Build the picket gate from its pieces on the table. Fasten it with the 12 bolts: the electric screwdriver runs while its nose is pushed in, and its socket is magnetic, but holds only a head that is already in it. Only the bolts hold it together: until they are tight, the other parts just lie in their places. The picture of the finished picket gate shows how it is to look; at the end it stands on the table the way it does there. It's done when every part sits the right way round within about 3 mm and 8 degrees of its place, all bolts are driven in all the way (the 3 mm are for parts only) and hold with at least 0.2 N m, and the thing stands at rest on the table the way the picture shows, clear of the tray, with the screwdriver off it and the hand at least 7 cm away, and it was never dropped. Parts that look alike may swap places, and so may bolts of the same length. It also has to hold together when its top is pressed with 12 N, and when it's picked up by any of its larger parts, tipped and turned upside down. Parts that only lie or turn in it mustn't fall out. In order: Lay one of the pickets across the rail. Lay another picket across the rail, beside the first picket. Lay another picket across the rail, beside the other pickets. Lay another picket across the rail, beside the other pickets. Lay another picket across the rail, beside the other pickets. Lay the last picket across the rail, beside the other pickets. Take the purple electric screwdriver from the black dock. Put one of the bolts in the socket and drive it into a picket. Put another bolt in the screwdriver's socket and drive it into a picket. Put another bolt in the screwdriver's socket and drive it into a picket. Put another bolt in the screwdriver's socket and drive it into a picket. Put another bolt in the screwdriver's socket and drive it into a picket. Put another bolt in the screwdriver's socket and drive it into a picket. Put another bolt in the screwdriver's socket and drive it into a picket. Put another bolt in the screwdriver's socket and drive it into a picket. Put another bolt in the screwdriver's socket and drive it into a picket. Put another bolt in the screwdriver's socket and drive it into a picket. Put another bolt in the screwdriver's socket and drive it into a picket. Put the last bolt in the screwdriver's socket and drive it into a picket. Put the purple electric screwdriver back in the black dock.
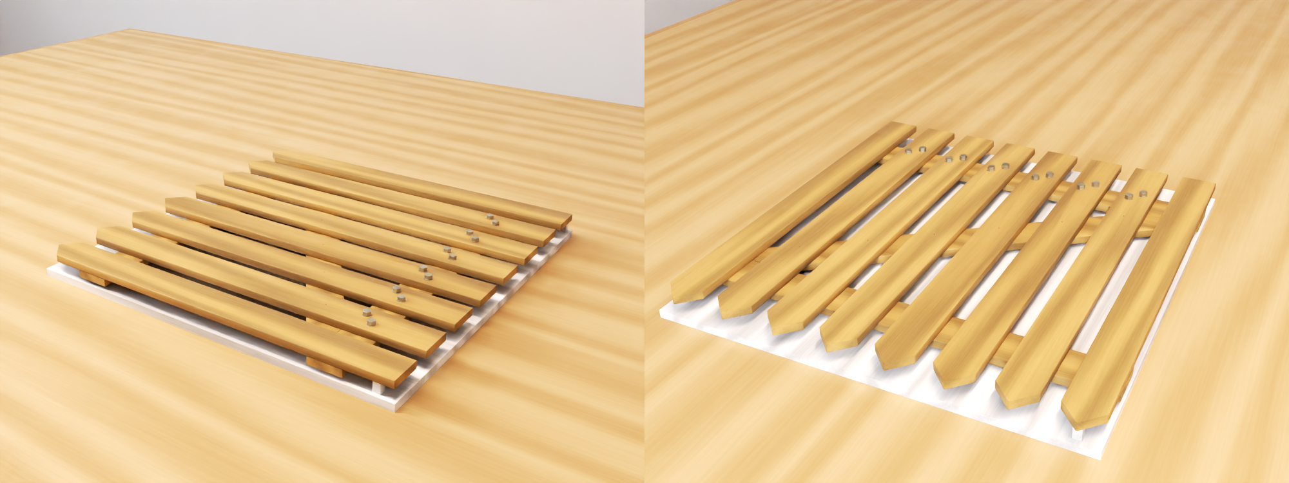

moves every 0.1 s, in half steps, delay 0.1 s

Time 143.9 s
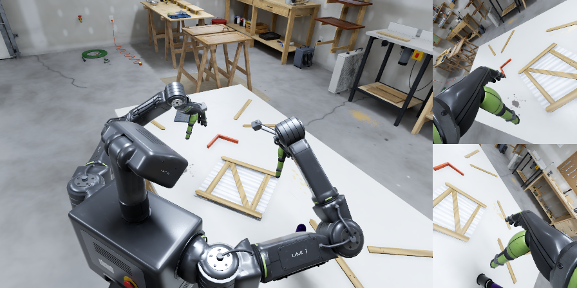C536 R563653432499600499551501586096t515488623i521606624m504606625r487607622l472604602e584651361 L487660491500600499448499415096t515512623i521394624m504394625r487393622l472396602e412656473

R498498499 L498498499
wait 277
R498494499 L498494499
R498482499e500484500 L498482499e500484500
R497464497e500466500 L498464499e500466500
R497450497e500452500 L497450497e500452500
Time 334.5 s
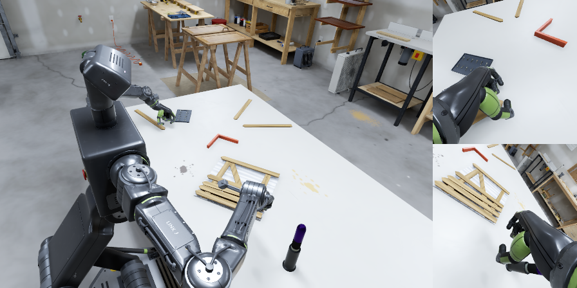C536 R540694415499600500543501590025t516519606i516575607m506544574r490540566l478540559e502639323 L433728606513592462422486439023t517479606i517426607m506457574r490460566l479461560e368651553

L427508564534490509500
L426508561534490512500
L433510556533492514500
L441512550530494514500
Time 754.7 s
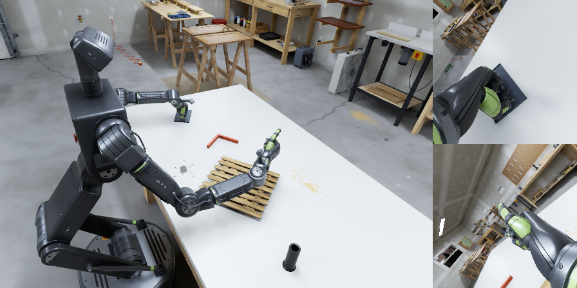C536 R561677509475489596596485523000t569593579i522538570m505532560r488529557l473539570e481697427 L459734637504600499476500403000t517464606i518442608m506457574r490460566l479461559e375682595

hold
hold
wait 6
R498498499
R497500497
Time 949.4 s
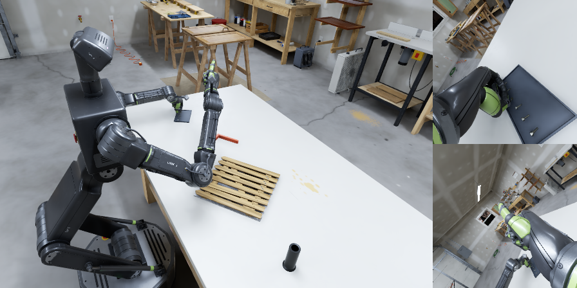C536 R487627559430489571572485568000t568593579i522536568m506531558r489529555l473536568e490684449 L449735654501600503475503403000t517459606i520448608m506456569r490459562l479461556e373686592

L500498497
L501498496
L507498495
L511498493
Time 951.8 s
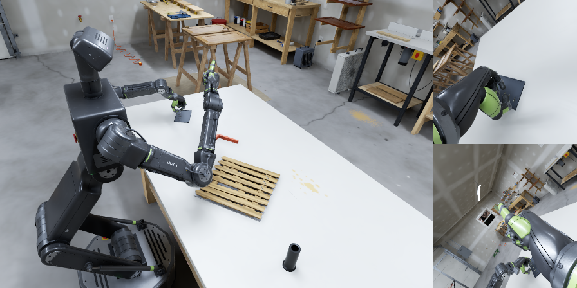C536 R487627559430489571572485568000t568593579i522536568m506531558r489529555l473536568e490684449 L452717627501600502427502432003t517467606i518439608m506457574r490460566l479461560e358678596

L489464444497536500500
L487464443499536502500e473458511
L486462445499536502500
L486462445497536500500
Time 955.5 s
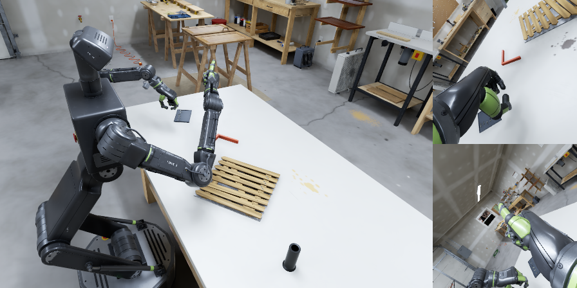C536 R487627559430489571572485568000t568593579i522536568m506531558r489529555l473536568e490684449 L445694590499600499400499510003t517466606i518440608m506457574r490460566l479461559e346657601

L499520536501476498500r500500497l500500497
L499526548501468498500m500500497
L501530552501464498500r500499498l500499498
L502532554501464498500i500501500
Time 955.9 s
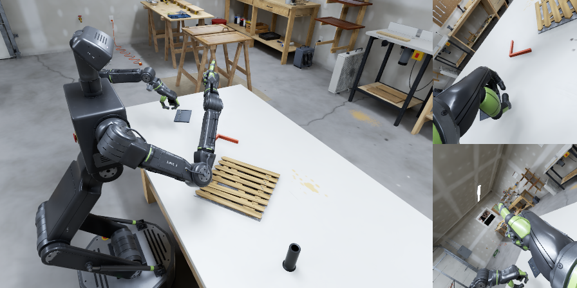C536 R487627559430489571572485568000t568593579i522536568m506531558r489529555l473536568e490684449 L445699598500600499400500491001t517465605i518441607m506457570r491460563l478461557e345656600

L504532555501464498500
L503532557501462498500t500499500
L503532557503462500500i500501500
L501534555503464500500
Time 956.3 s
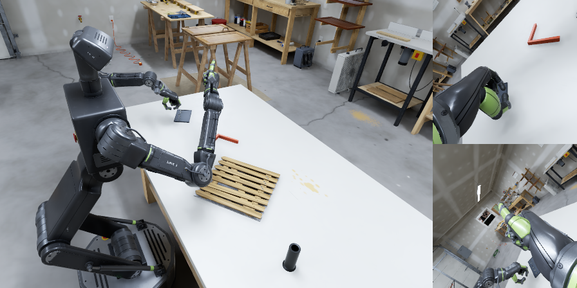C536 R487627559430489571572485568000t568593579i522536568m506531558r489529555l473536568e490684449 L446708613501600500408501461000t517464605i518442607m506457570r490459562l478460556e346662599

L501532555503464500500
L501530555501464498500
L501530555501464498500
L501532555503462500500
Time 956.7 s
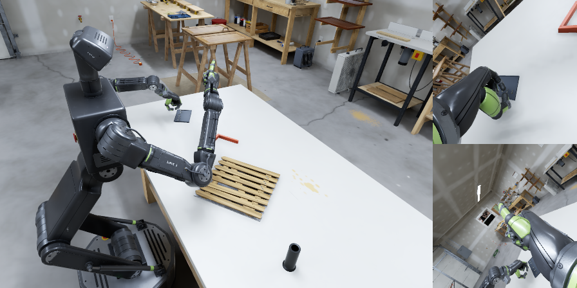C536 R487627559430489571572485568000t568593579i522536568m506531558r489529555l473536568e490684449 L446714624501600500419501441000t517464605i518442607m506457570r490459562l478460556e349668598

L501532555503462500500
L503532557503464500500
L503530557501464498500
L503532557501462498500
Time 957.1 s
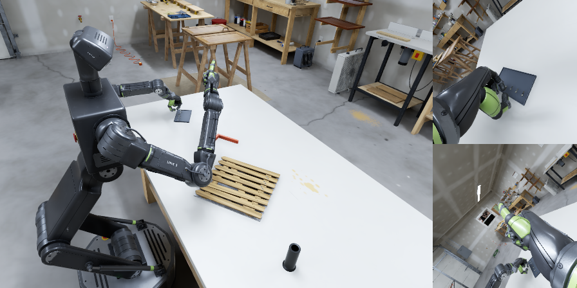C536 R487627559430489571572485568000t568593579i522536568m506531558r489529555l473536568e490684449 L446722637501600501439502421000t517464605i518442607m506457570r490459562l478460556e355676596

L500532557503462500500
L501530555503464500500
L502528551503468500500
L501524542501472498500
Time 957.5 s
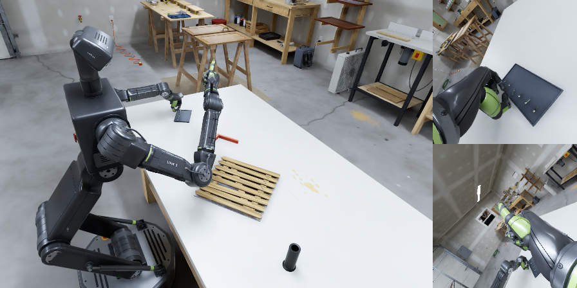C536 R487627559430489571572485568000t568593579i522536568m506531558r489529555l473536568e490684449 L447730651501600502465502406000t517464605i518442607m506457570r490459562l478460556e367683594

L500516528501480498500
L500510516502488501500
L498504506
L498500499
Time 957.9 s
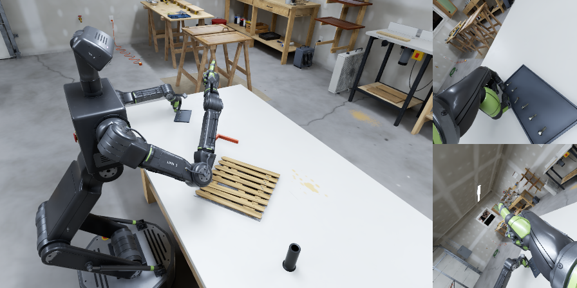C536 R487627559430489571572485568000t568593579i522536568m506531558r489529555l473536568e490684449 L447733655501600502475502403000t517464605i518442607m506457570r490459562l478460556e372685593

L500500497501500498500
L500500497
hold
L498498499
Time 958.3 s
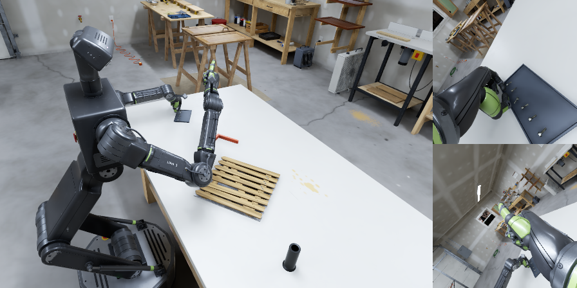C536 R487627559430489571572485568000t568593579i522536568m506531558r489529555l473536568e490684449 L447734655501600503475503403000t517464605i518442607m506457570r490459562l478460556e372685593

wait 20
L501496496
L505496494
L508496491
L508498491
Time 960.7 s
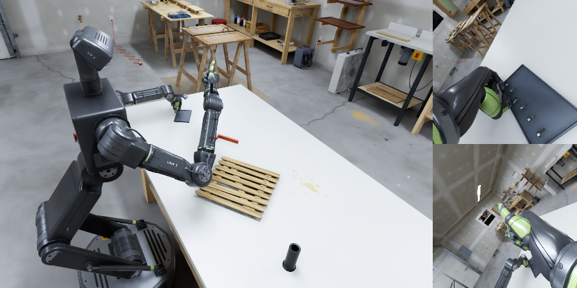C536 R487627559430489571572485568000t568593579i522536568m506531558r489529555l473536568e490684449 L448734655501600503475503403000t517464605i518442607m506457570r490459562l478460556e372685592

L508498491
L508498491
L505498494
L503502497
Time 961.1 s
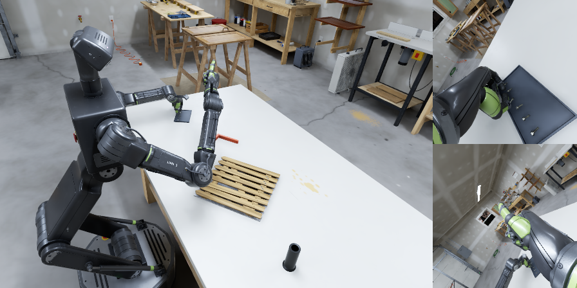C536 R487627559430489571572485568000t568593579i522536568m506531558r489529555l473536568e490684449 L449734654501600503475503403000t517464605i518442607m506457570r490459562l478460556e373686592

L500504497
L498506496
hold
hold
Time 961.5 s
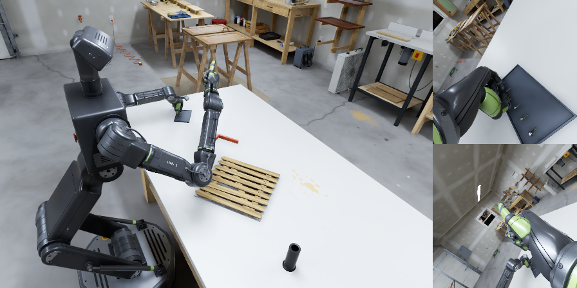C536 R487627559430489571572485568000t568593579i522536568m506531558r489529555l473536568e490684449 L449736653501600503475503403000t517464605i518442607m506457570r490459562l478460556e374686592

hold
hold
hold
hold
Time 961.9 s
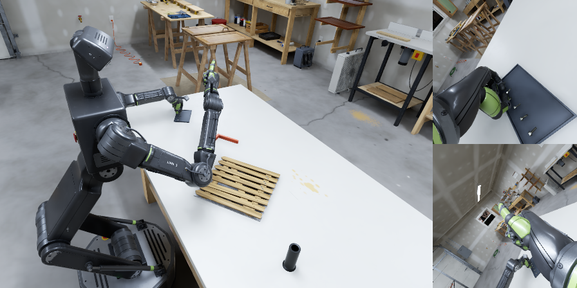C536 R487627559430489571572485568000t568593579i522536568m506531558r489529555l473536568e490684449 L449736653501600503475503403000t517464605i518442607m506457570r490459562l478460556e374686592

hold
L501498498
L503498497
L507498495
L509498495
L514498493
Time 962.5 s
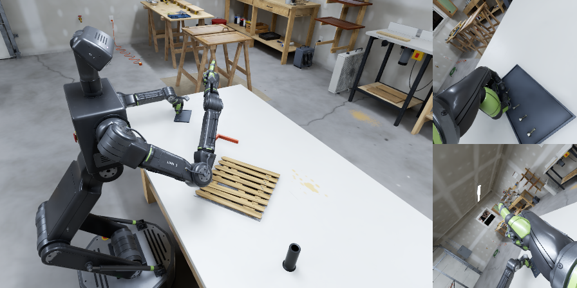C536 R487627559430489571572485568000t568593579i522536568m506531558r489529555l473536568e490684449 L451736653501600503475503403000t517464605i518442607m506457570r490459562l478460556e375687591

L516496493
L516496493
L515498494
L515498494
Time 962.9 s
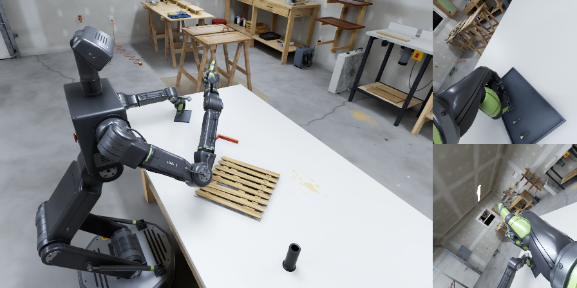C536 R487627559430489571572485568000t568593579i522536568m506531558r489529555l473536568e490684449 L454736652501600503475503403000t517464605i518442607m506457570r490459562l478460556e378687591

L515494494
L514490493
L509486492500502500500
L503478487500506500500t500501500i500499500m500500502r500500501l501500501
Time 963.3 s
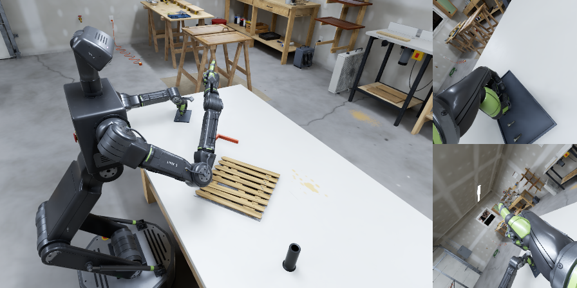C536 R487627559430489571572485568000t568593579i522536568m506531558r489529555l473536568e490684449 L457736652501600503475503403000t517464605i518442607m506457570r490459562l478460556e381687591

L498470477500512500500t500502501i500498501r499500502l500500502
L492466462500522500500t500503501i500497501m500500502
L488464454500530500500m500500502r500500502l500500502
L486462447500534500500m500500502r500500502
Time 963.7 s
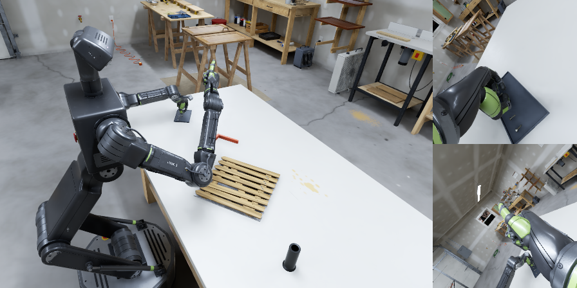C536 R487627559430489571572485568000t568593579i522536568m506531558r489529555l473536568e490684449 L457731647501600503466503406002t517465606i518440608m506457571r490459564l478460557e377686592

L487462443499536502500m500500502
L487462443499538502500r500501501l500501501e452474518
L487462443499538502500
L486462442499536502500
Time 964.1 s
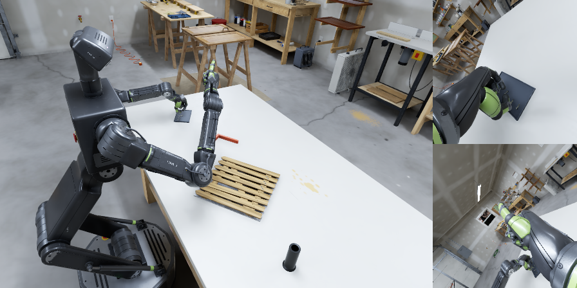C536 R487627559430489571572485568000t568593579i522536568m506531558r489529555l473536568e490684449 L455723636501600502443503418004t517467606i518439608m506457574r490459565l479460559e365683594

L486460442497536500500
L487460443497538500500
L487460443499538502500
L487462443499536502500
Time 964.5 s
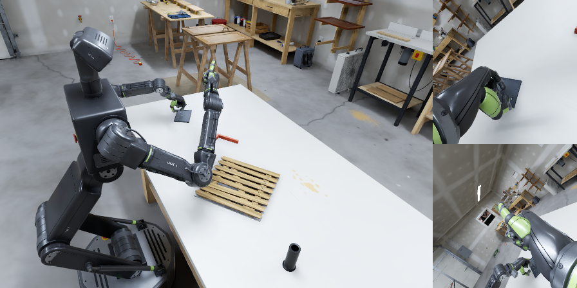C536 R487627559430489571572485568000t568593579i522536568m506531558r489529555l473536568e490684449 L452715622501600501420501440004t517467606i518439608m506457574r490460566l478461559e355674597

L489462444497536500500
L489462444497536500500
L487462443500538500500
L487462443500538500500
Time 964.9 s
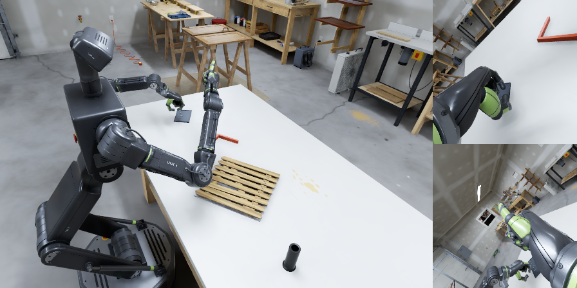C536 R487627559430489571572485568000t568593579i522536568m506531558r489529555l473536568e490684449 L450708612501600500408501460004t517467606i518439608m506457574r490460566l478461559e351668599

L486462445499536502500
L486460445497536500500
L486462445497536500500
L488464446499534502500
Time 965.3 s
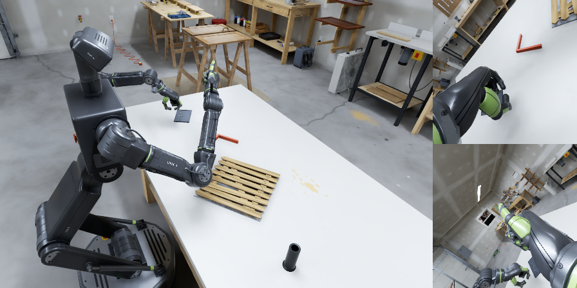C536 R487627559430489571572485568000t568593579i522536568m506531558r489529555l473536568e490684449 L447700600500600500401500487004t517467606i518439608m506457574r490460566l478461559e347661600

L490468453499530502500
L492478465499522502500
L495486478500514500500
L496492489
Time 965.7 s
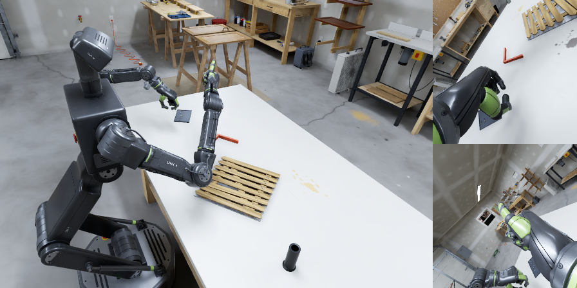C536 R487627559430489571572485568000t568593579i522536568m506531558r489529555l473536568e490684449 L445694590499600500400499510004t517467606i518439608m506457574r490460566l478461559e347658601

hold
hold
L500498497
hold
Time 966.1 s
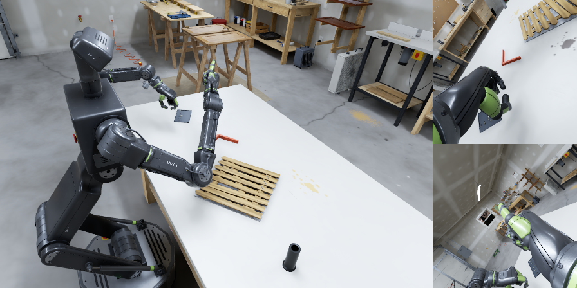C536 R487627559430489571572485568000t568593579i522536568m506531558r489529555l473536568e490684449 L444693589499600499401500511004t517467606i518439608m506457574r490460566l478461559e346657601

hold
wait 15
L499502502500498500500t500499499i500502499
L500508510500492500500t500498499m500499498r500500498l501500499
L501516524500484500500i500502499m500500498l501500498
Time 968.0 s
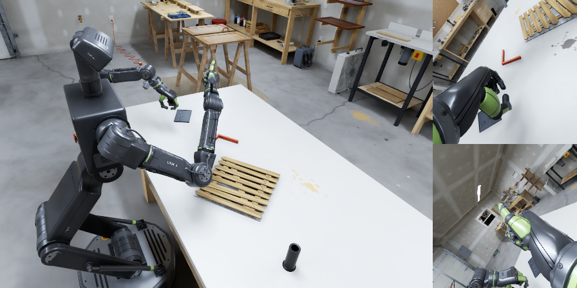C536 R487627559430489571572485568000t568593579i522536568m506531558r489529555l473536568e490684449 L445695590499600499400499509002t517466606i518440608m506457573r490460565l479461559e346658601

L501526540501474498500m500500497r500500497l501500498
L501534552501468498500r500499498l500499498
L500538557501464498500i500501500m500500498r500499498
L501540558501462498500
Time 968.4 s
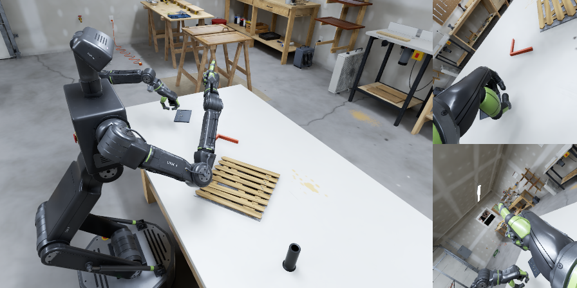C536 R487627559430489571572485568000t568593579i522536568m506531558r489529555l473536568e490684449 L445701600500600499401500490001t517465605i518441607m506457570r490459563l479460557e345658600

L503540557501462498500t500499500i500501500
L503540557501464498500
L500540557501464498500i500501500
L501542558503462500500
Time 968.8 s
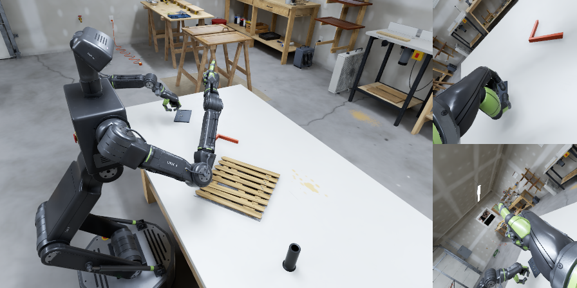C536 R487627559430489571572485568000t568593579i522536568m506531558r489529555l473536568e490684449 L445710613501600499407501463000t517464606i519442607m506457570r490459562l479460556e345663599

L501542558503462500500t500499500l500500499
L503540557501462498500i500501500
L501538558501464498500
L501538558503464500500
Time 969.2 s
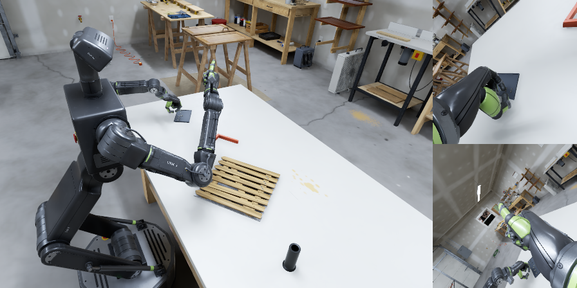C536 R487627559430489571572485568000t568593579i522536568m506531558r489529555l473536568e490684449 L446720626502600500421501439000t518463606i519443607m506457570r490459562l478460556e349671597

L500538557503462500500t500499500
L501538555501464498500
L502536554501466498500
L503530544503472500500i500501500
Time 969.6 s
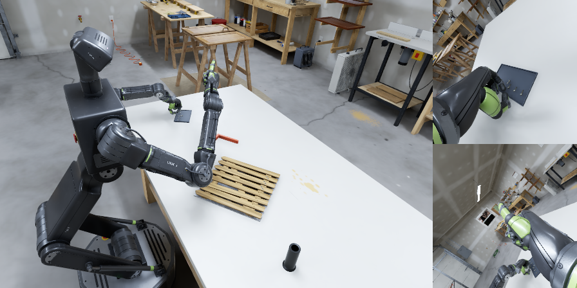C536 R487627559430489571572485568000t568593579i522536568m506531558r489529555l473536568e490684449 L446730640502600501443502418000t518463606i519443607m506457570r490459562l478460555e358681594

L500520528503480500500
L499510514503490500500
L499504504t500499500
L500502500i500501500
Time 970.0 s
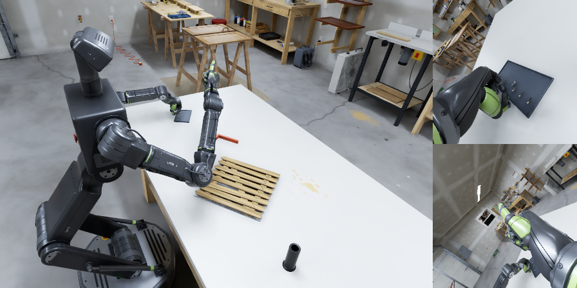C536 R487627559430489571572485568000t568593579i522536568m506531558r489529555l473536568e490684449 L446733645502600502451503413000t518462606i519444607m506457569r490459562l478460555e361684593

L500502497
L500500497t500500501i500500501m500499504r500499503l500500503
hold
Lm500500502r500500502l500500502
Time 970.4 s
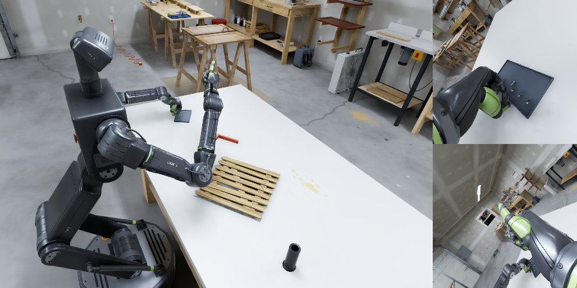C536 R487627559430489571572485568000t568593579i522536568m506531558r489529555l473536568e490684449 L446734645502600502451503413000t518462606i519444608m506456572r490458564l478460558e362684592

Lm500500502r500501501l500500501
Lr500501501
hold
Lr500500501l501501501
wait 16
L501498496t500495500i501505499
L502498494
L505498491t500500499i500501499
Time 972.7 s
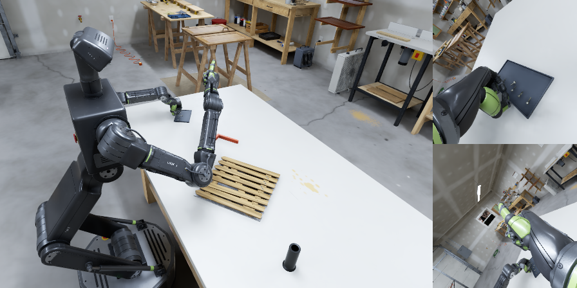C536 R487627559430489571572485568000t568593579i522536568m506531558r489529555l473536568e490684449 L446734645502600502451503413000t518460607i519446608m506456574r490459566l479461560e362685592

L506496489t500498499i500502499m500500498r500500499l500500499
L506496489m500500497r500500497l500500498
L506496489t500498499m500500497l500500498
L505500491i500502499m500500497r500500497l500500498
